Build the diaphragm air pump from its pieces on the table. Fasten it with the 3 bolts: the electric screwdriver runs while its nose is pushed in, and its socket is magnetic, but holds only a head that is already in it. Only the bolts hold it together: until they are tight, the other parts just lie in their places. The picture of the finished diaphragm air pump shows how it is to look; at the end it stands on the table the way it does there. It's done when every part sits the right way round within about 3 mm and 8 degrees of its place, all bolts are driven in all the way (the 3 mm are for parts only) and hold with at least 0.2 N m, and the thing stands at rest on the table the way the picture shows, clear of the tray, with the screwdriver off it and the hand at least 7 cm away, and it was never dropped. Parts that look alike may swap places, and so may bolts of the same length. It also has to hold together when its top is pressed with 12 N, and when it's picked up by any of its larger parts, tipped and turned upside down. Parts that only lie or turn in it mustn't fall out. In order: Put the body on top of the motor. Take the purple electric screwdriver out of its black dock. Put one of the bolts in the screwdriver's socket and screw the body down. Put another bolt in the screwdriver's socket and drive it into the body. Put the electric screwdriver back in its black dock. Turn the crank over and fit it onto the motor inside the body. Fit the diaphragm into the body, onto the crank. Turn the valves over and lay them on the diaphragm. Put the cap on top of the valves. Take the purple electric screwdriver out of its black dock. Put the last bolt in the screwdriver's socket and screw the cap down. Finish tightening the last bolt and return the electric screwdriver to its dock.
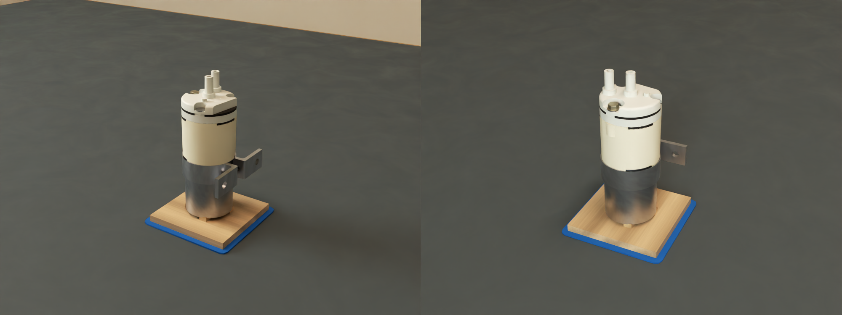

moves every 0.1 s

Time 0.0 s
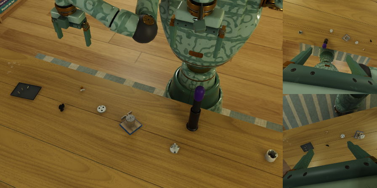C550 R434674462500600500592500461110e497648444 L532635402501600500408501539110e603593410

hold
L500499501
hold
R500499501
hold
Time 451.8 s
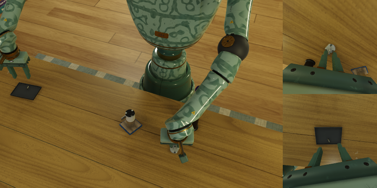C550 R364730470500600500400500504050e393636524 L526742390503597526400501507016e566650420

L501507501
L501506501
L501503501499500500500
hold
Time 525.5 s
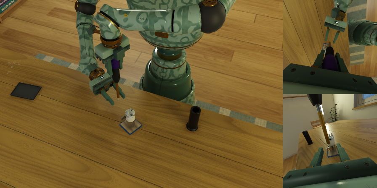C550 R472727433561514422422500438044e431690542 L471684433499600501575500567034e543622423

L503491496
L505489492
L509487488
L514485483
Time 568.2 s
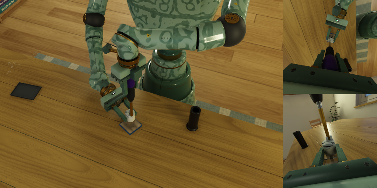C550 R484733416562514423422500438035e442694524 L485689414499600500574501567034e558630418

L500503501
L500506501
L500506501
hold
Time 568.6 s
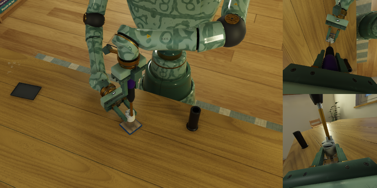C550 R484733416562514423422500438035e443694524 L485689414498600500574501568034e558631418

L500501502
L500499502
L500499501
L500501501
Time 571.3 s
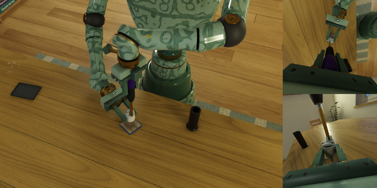C550 R484733416562514423422500438035e443694524 L485689414498600500574502567034e558631418

L500505502
hold
L500504501
hold
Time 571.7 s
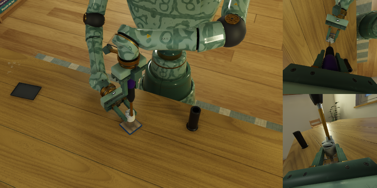C550 R484733416562514423422500438035e443694524 L485690414498600499574502567034e558631418

hold
hold
hold
L500502501
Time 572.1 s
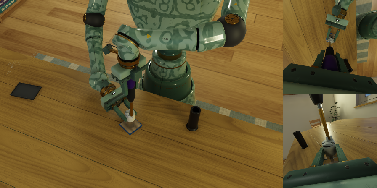C550 R484733416562514423422500438035e443694524 L485690414498600499574502567034e558631418

L500499501
hold
hold
L500504501
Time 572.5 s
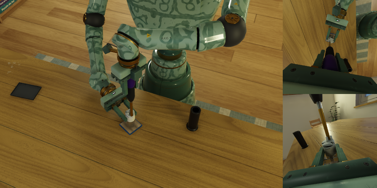C550 R484733416562514423422500438035e442694524 L485689414498600500574501567034e558630418

L500507501
hold
hold
L500502501
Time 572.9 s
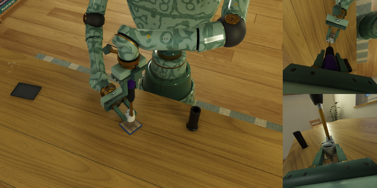C550 R484733416562514423422500438035e443694524 L485690414498600500574501567034e558631418

L501499500
L501499500
hold
L500504501
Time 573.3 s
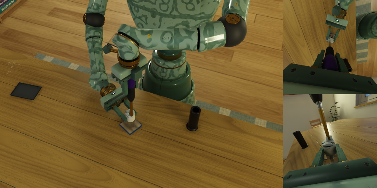C550 R484733416562514423422500438035e442694524 L485689414498600500574501567034e559631418

L499506501
L499506501
L500504501
L501501501
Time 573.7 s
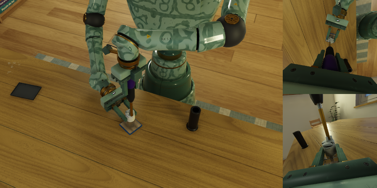C550 R484733416562514423422500438035e443694524 L485689414498600500574501567034e558631418

L501499501
L501499501
hold
L500504501
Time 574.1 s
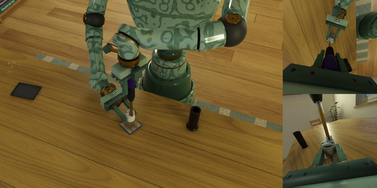C550 R484733416562514423422500438035e442694524 L485689414498600500574502567034e559630418

L500506501
L500506502
hold
L500501501
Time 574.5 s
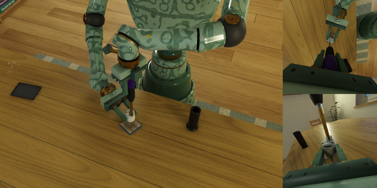C550 R484733416562514423422500438035e443694524 L485689414498600499574502567034e558631418

L500498501
L500499501
hold
L500504501
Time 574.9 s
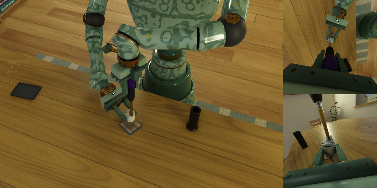C550 R484733416562514423422500438035e442694524 L485689414498600500574501567034e558630418

L500507501
hold
hold
L500501501
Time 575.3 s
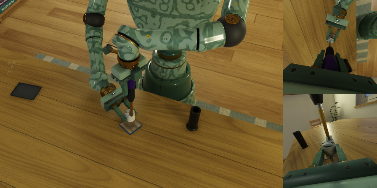C550 R484733416562514423422500438035e443694524 L485689414498600500574501567034e558631418

L500499501
L500499501
hold
L500504501
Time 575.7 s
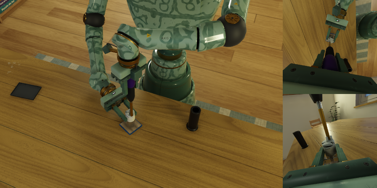C550 R484733416562514423422500438035e442694524 L485689414498600500574501567034e558630418

L500507501
L500507501
hold
L500502501
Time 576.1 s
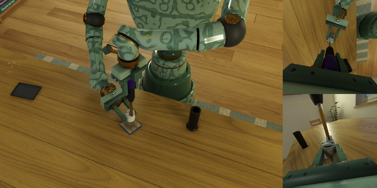C550 R484733416562514423422500438035e443694524 L485690414498600500574501567034e558631418

L500500501
L500500501
hold
L499504501
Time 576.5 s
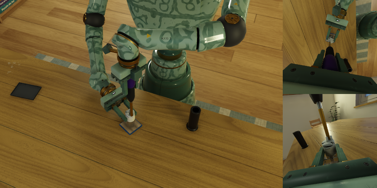C550 R484733416562514423422500438035e442694524 L485689414498600500574501567034e558631418

L499507501
L500507501
hold
L500502501
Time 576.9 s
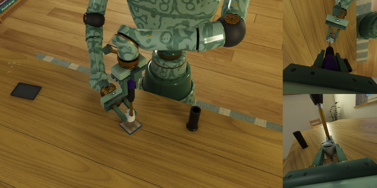C550 R484733416562514423422500438035e443694524 L485690414498600500574501567034e558631418

L499500501
L499499501
hold
L500504501
